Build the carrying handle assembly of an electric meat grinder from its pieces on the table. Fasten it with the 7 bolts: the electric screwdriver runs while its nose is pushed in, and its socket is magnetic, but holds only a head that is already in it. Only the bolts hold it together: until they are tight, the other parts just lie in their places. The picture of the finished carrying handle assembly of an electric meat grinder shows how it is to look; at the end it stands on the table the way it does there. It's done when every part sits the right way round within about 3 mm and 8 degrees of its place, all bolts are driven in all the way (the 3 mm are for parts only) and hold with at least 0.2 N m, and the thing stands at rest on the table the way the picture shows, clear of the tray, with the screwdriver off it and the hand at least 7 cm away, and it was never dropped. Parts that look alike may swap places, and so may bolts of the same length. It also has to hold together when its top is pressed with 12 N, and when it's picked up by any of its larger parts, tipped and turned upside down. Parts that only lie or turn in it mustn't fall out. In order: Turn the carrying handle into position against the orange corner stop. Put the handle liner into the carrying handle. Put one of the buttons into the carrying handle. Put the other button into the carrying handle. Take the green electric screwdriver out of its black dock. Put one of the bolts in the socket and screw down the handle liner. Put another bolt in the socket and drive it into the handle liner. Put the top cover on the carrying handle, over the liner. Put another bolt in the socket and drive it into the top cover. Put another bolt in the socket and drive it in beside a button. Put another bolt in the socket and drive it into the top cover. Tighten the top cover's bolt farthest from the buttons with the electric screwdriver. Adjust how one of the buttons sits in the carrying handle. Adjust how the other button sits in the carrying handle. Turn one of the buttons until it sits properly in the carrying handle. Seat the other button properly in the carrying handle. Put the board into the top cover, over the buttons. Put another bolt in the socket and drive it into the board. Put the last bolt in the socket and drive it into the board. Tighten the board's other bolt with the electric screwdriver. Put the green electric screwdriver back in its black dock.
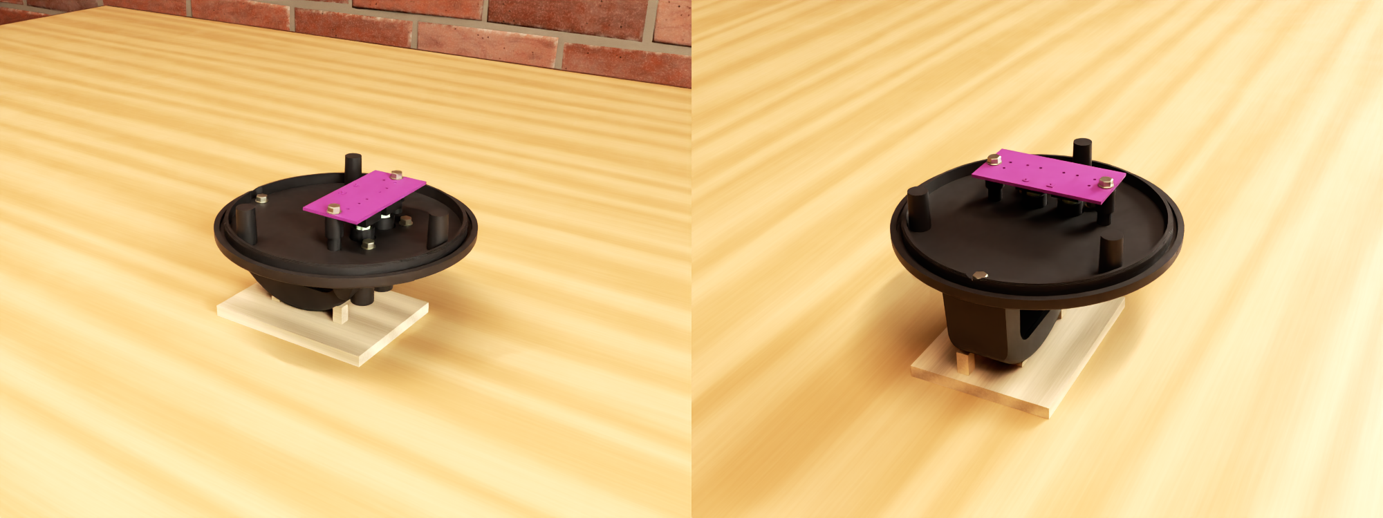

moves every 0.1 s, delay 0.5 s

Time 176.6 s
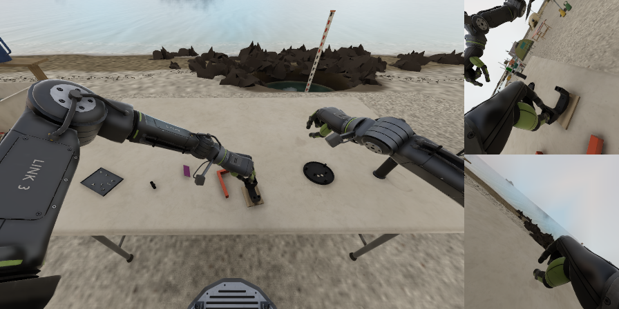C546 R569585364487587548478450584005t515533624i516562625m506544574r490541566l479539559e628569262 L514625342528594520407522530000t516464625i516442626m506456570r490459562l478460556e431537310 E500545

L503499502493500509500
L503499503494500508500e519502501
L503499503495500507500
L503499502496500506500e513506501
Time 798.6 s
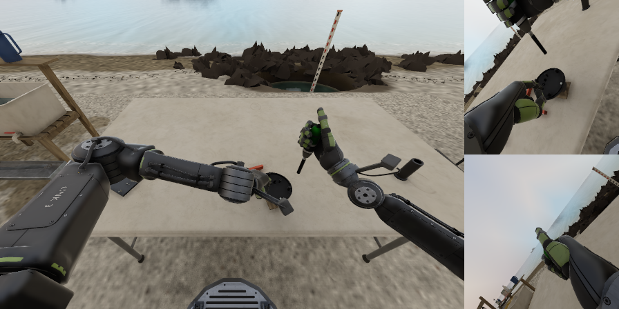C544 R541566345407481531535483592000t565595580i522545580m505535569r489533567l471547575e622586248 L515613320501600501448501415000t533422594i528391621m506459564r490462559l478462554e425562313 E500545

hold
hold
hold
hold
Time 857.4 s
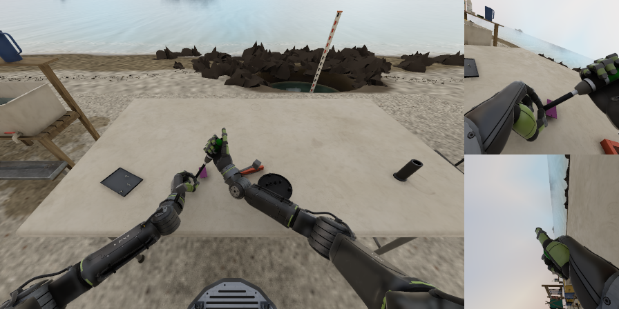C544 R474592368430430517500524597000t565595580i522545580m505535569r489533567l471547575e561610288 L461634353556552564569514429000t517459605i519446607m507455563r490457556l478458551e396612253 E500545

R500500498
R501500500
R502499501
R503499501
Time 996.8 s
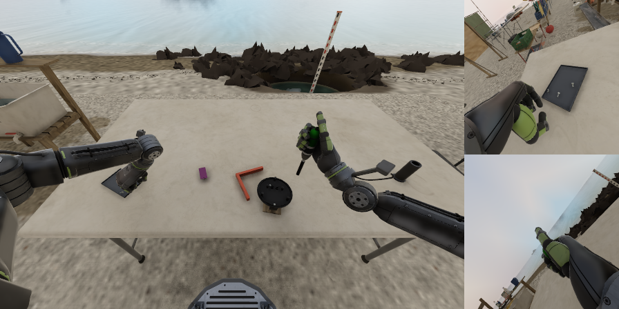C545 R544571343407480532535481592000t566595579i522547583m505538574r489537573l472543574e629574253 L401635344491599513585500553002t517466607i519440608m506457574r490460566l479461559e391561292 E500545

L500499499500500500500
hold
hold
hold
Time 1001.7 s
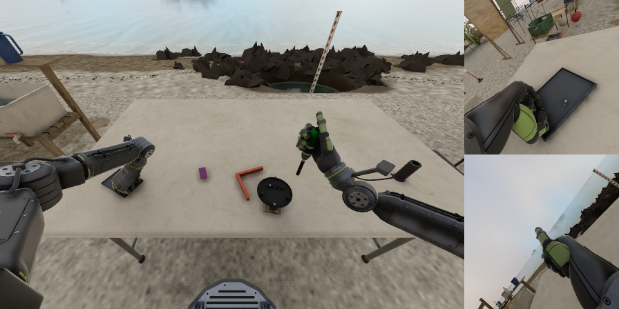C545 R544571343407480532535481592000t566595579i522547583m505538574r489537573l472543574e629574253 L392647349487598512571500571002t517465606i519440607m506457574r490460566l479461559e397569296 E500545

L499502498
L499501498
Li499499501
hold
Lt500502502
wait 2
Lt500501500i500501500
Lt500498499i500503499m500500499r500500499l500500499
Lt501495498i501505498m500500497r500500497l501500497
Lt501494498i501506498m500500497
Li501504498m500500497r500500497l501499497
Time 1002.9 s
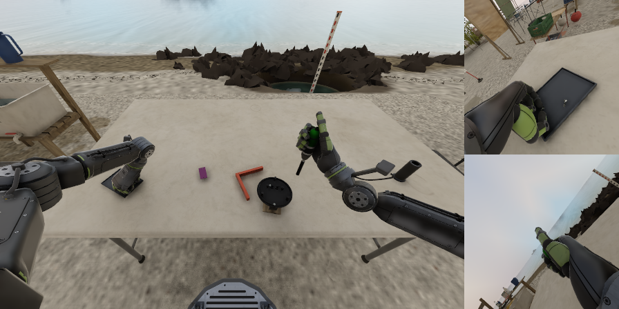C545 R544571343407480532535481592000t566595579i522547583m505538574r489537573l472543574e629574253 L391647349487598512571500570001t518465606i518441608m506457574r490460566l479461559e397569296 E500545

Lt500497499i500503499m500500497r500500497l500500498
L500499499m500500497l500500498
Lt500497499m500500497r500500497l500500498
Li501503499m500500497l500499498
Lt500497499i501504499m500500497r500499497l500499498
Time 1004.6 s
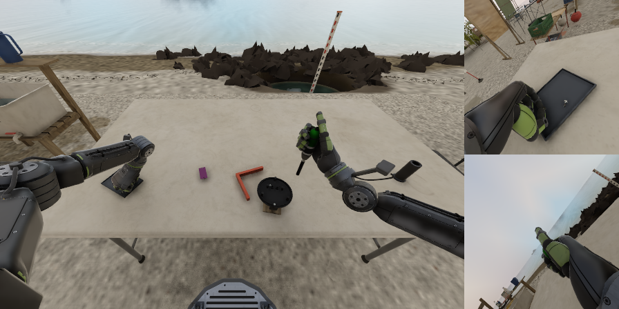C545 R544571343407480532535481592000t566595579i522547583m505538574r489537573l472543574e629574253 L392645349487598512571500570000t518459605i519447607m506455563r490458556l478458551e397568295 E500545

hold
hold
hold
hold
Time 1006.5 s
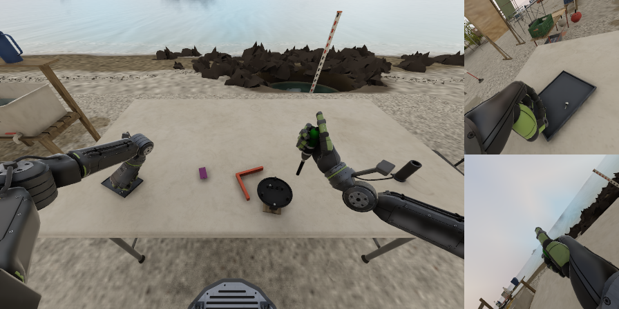C545 R544571343407480532535481592000t566595579i522547583m505538574r489537573l472543574e629574253 L392643349487598512571500570000t518459606i519447607m506455563r490457556l478458551e396567295 E500545

hold
hold
hold
hold
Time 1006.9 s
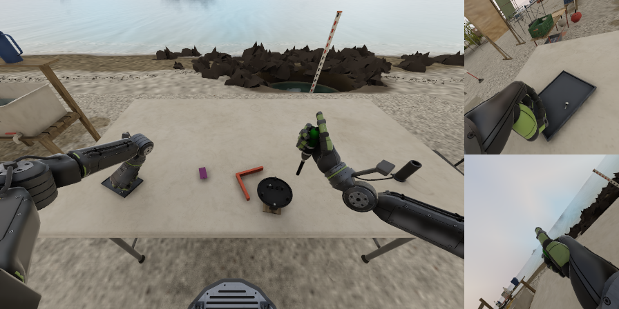C545 R544571343407480532535481592000t566595579i522547583m505538574r489537573l472543574e629574253 L392643349487598512571500570000t518459606i519447607m506455563r490457556l478458551e396567295 E500545

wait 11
R496499501500499501500 L502496499501502500500
R490501505499498503500 L506494500501504501500
R479504511498497507500 L514492500503509503500
R469506516497495510500 L522491499505515506500e497492499
R462506520496494512500 L530492499508520508500
R460505522495494513500 L536494499509523508500
R459506522494493513500 L538497498510525507500e499513496
R458507521494493513500 L538497498511525506500e498521493
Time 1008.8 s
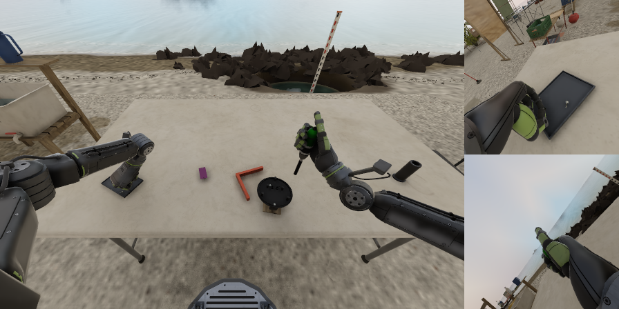C545 R541571345407477530534483593000t566595579i522547583m505538574r489537573l472543574e626580257 L394642350487598514574500567000t518459606i519447607m506455563r490457556l478458551e395566295 E500545

R458507522494494513500 L537497498512524505500e498519494
R458508522493494513500e458517530 L537496499513525505500
R459507523493493513500 L537496499513525504500e500510496
R459507523493493513500 L537496500513525502500e499514493
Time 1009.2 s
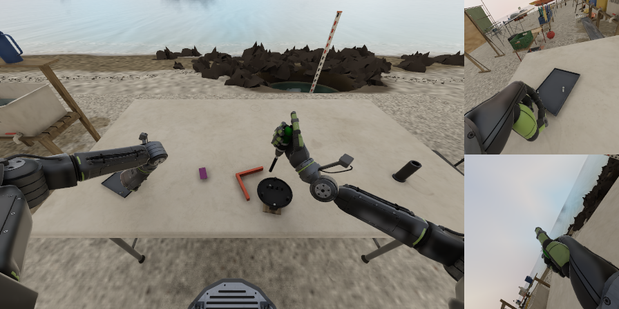C545 R524574354411461523527495596000t566595579i522547583m505538574r489537573l472543574e612594271 L407639350483594530591503541000t518459606i519447607m506455563r490457556l478458551e394566294 E500545

R460509521492494512500 L536498499513525500500e496520488
R461509519492494511500 L536497499514525499500e494524484
R466509514493495509500 L536496498514525499500e493524481
R473509509495496506500 L536496499513526498500e492523479
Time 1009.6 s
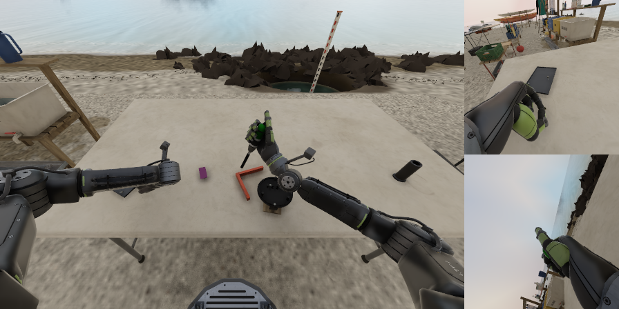C545 R506577363419445519517509598000t566595579i522547583m505538574r489537573l472543574e594601283 L424637351491585552600507506000t518459606i519447607m506455563r490457556l478458551e394571292 E500545

R482511502497498503500 L535496499513526496500e491521476
R489512496 L533497500513525495500e491520475
R492511492 L530498500512522495500e494518477
R493511492 L526501501509519495500e497517481
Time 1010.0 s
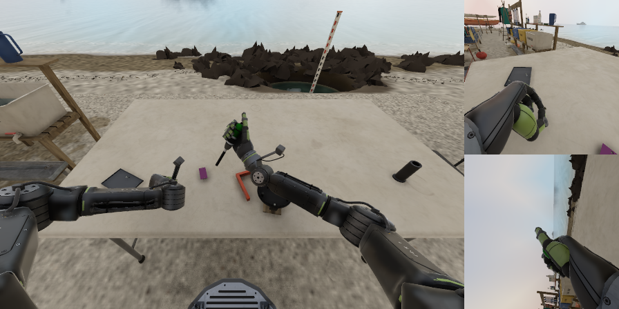C545 R490581372428433517504521598000t566595579i522547583m505538574r489537573l472543574e576603292 L440636351513574566595509471000t518459606i519447607m506455563r490457556l478458551e392582285 E500545

R494508494 L519503501506513496500
R496506496499500500500 L510505501503507498500e501509492
R498501497 L504503500502503499500
hold
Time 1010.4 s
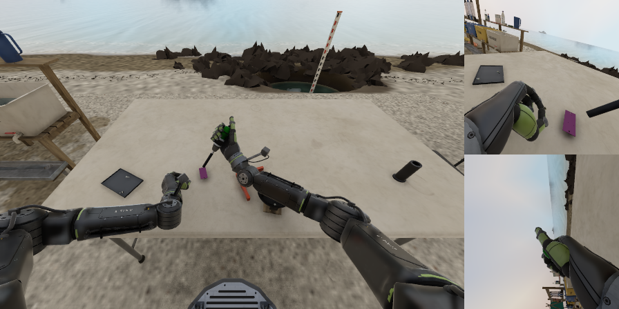C545 R482586373430431518500524597000t566595579i522547583m505538574r489537573l472543574e570604293 L457635352542559569579513440000t518459606i519447607m506455563r490457556l478458551e390590276 E500545

hold
hold
L501499500
hold
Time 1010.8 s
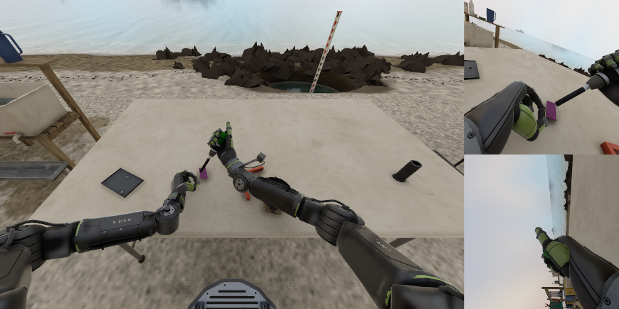C545 R480590371430431518501525597000t566595579i522547583m505538574r489537573l472543574e568605292 L464636352556552565569514429000t518459606i519447607m506455563r490457556l478458551e390594272 E500545

hold
hold
hold
hold
hold
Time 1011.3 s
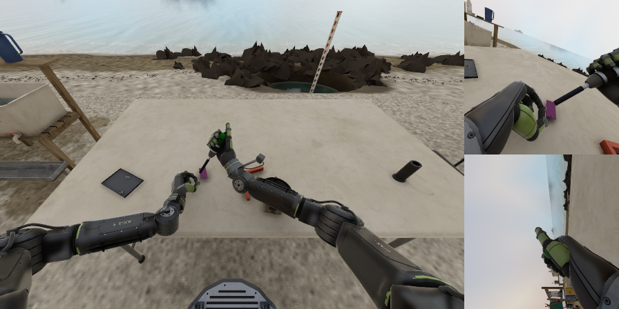C545 R479590371430431518501525597000t566595579i522547583m505538574r489537573l472543574e568606292 L464636352556552565569515429000t518459606i519447607m506455563r490457556l478458551e390594272 E500545

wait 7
R501499498501501502500
R501501497502501503500
R500503495502501503500
R500502496
R498502496
R498502496
R498502496
R498502497
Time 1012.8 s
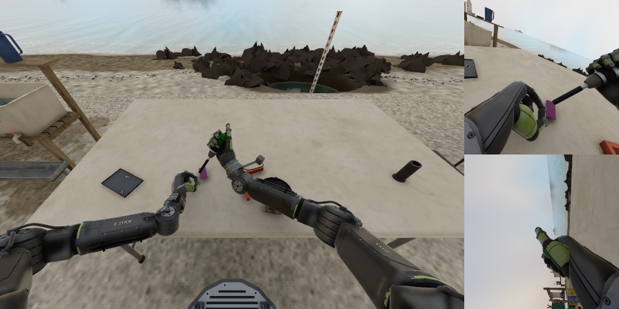C545 R479591370432428518501523597000t566595579i522547583m505538574r489537573l472543574e567606292 L464636352556552565569515429000t518459606i519447607m506455563r490457556l478458551e390594272 E500545

R498501498
R498500499
R499500499
R500500498
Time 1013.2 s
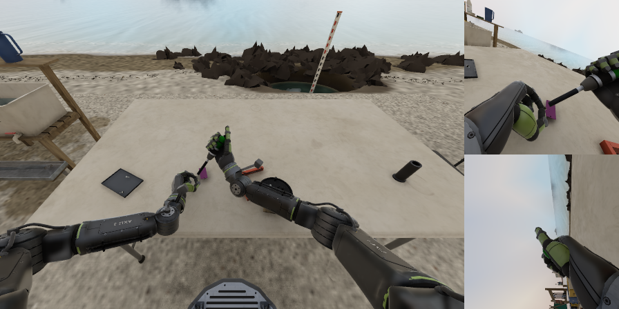C545 R479592369433428518501523597000t566595579i522547583m505538574r489537573l472543574e566607291 L464636352556552565569515429000t518459606i519447607m506455563r490457556l478458551e390594272 E500545

R500500498
R499500498 L501498499
R500500497
R502500496
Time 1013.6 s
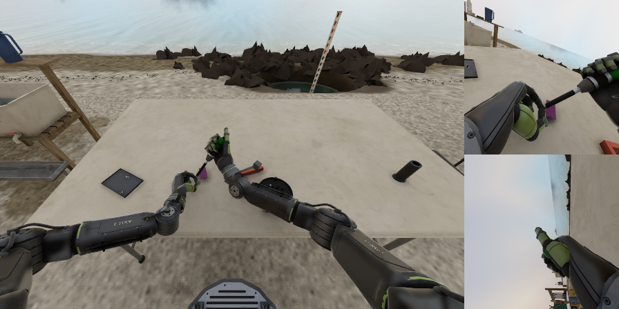C545 R477594368433428518501523597000t566595579i522547583m505538574r489537573l472543574e564608291 L464636352556552565569515429000t518459606i519447607m506455563r490457556l478458551e390594272 E500545

hold
R500500499
R499500498
R500499496
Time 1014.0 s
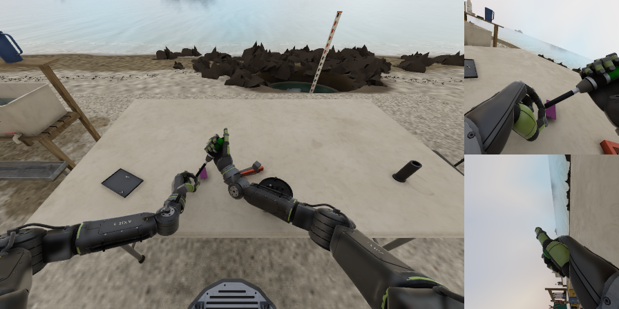C545 R477594368433428518501523597000t566595579i522547583m505538574r489537573l472543574e564608291 L464636352556552565569515429000t518459606i519447607m506455563r490457556l478458551e390594272 E500545

hold
R499500499
hold
R500499497
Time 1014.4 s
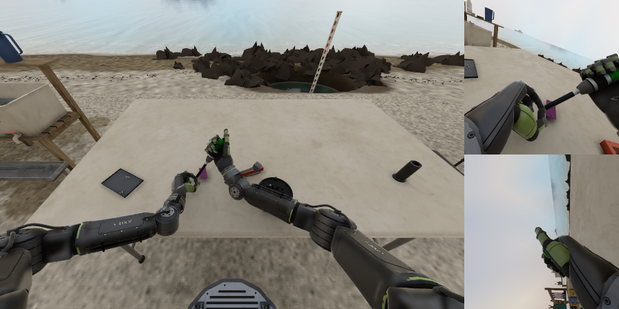C545 R477594368433428518501523597000t566595579i522547583m505538574r489537573l472543574e565608291 L464636352556552565569515429000t518459606i519447607m506455563r490457556l478458551e390594272 E500545

hold
R499499499
Lt502498499i500502498m500500501r500500501l500500501
R500499497500500501500 Lm500500502r500500502l501501502
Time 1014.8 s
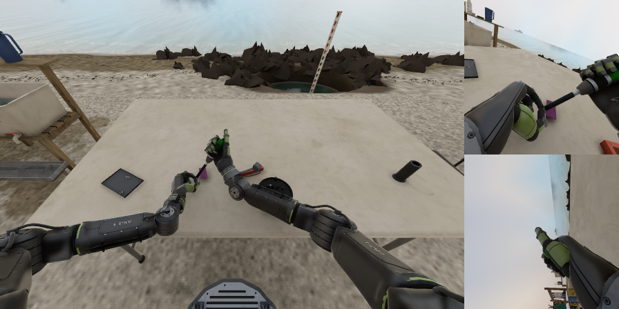C545 R477594367433428518501523597000t566595579i522547583m505538574r489537573l472543574e565608291 L464637352556552565569515429000t517459606i519447607m506455563r490457556l478458551e390594272 E500545

Lt502497499i500503498m500501503
R499498499
R498498499 Lr500501501l500500501
R500498497 Lm500500501r500501501
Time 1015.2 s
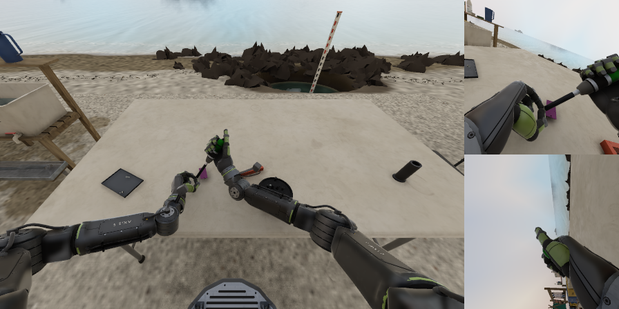C545 R477594367433428517501522597000t566595579i522547583m505538574r489537573l472543574e565608290 L464636352556552565569515429000t517459606i519447607m506455563r490457556l478458551e390594272 E500545

R501499496 Li501504498
R499500497 Lm500499500
R497500498 Lt502498499
R497501497
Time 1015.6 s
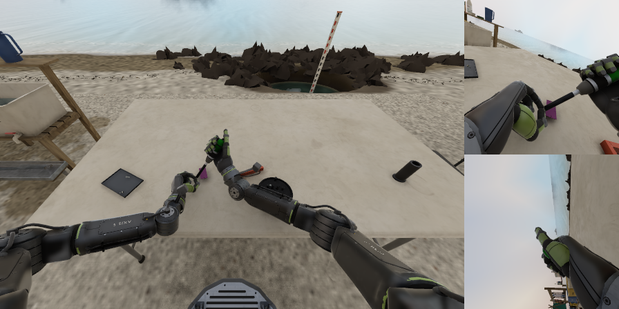C545 R477594367433428517501522598000t566595579i522547583m505538574r489537573l472543574e565608290 L464636352556552565569515429000t517459605i519446607m506456565r490457558l479459553e390594272 E500545

R497501497 Lt502497499
R497501496 Lt502496498i501505497
R497501496 Lm500500499r500499499l500500499
R497501496 L503497500500501500500t502495498i501506497m500500498r500499498
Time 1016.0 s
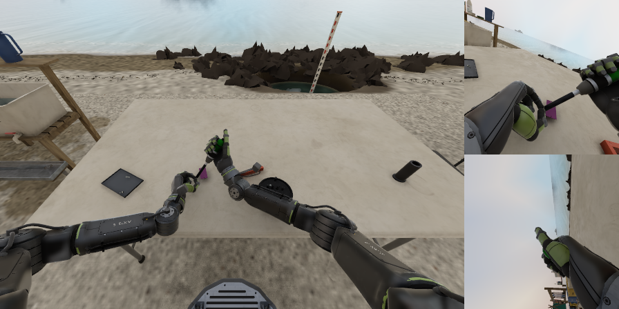C545 R477594367433428517501522598000t566595579i522547583m505538574r489537573l472543574e564608290 L464636352556552565569515429000t518459606i519446607m506456566r490458559l478459553e390594272 E500545

R497502496 Ll500499498
R497502496 Lr500499498
R498502496 Lm500500499
R498502496 Li501506496
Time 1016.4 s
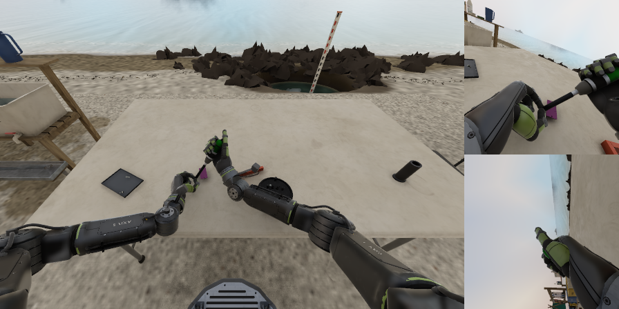C545 R476595366432428517501522598000t567595579i522547583m505538574r489537573l472543574e564609290 L463637352556552565569515429000t518459606i519447607m506455566r490458559l478459553e390594272 E500545

hold
hold
R499501498 Lt503495497
R500500499
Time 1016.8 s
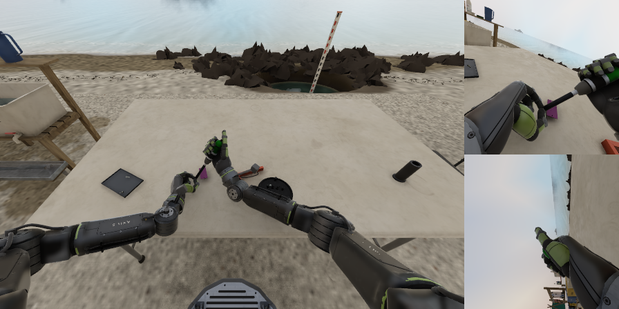C545 R476595366432429517501521598000t567595579i522547583m505538574r489537573l472543574e564609290 L463637352556552564569514429000t518459606i519447608m506455564r490457556l478458551e389594271 E500545

R501499499
R503498500
R503498501
R503498501
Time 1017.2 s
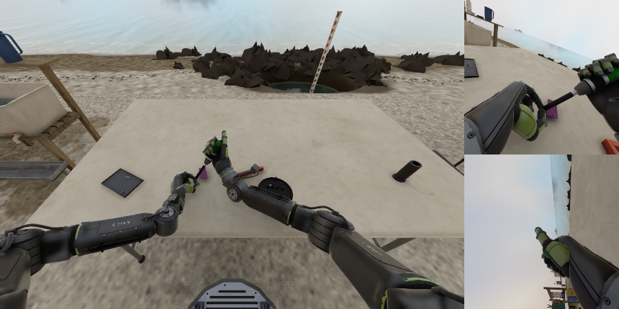C545 R476596366432429517501521598000t567595579i522547583m505538574r489537573l472543574e564609290 L463637352556552564569514429000t518459606i519447608m506455563r490457556l478458551e389594271 E500545

R502498500
R502497500
hold
hold
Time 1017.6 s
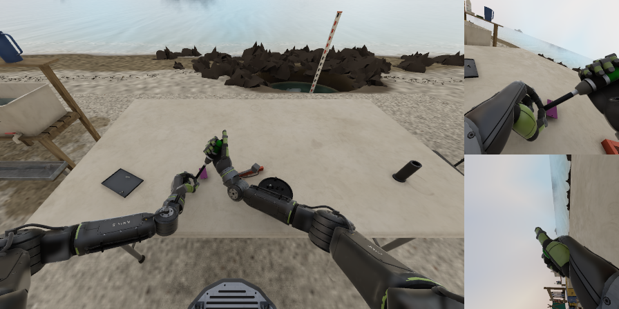C545 R477595367432428517501522598000t567595579i522547583m505538574r489537573l472543574e564608290 L463637352556552564569514429000t518459606i519447608m506455563r490457556l478458551e390594272 E500545

R501498499
hold
hold
hold
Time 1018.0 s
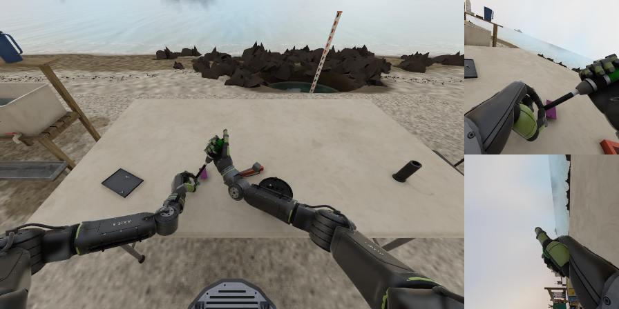C545 R477595367433428517501523597000t567595579i522547583m505538574r489537573l472543574e565608290 L464636352556552564568515429000t518459606i519447608m506455563r490457556l478458551e390594272 E500545

R501498499
R502497499
hold
hold
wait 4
